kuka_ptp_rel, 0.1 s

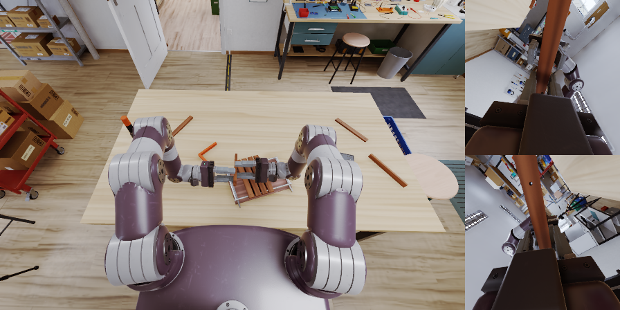R joints 7 68 31 77 -97 -90 125, 414 -10 1004, 1 100 -2, -51 -1 -86, 44. L joints 8 66 29 87 -100 -91 118, 380 11 1025, -2 -100 1, 51 0 86, 26. Torso joints 855. Base. Camera 14 2 1718, 55 1 -83, 2 -100 0

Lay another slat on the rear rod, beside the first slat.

R: GRIP(48.8)
L: GRIP(21.5)
